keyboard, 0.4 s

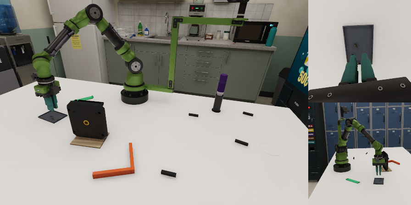R -480 407 705, -5 100 1, 28 0 96, 13. Camera 468, 1 47 89, 100 -3 0

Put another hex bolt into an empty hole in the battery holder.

> a6 f17 w1 q15 j2
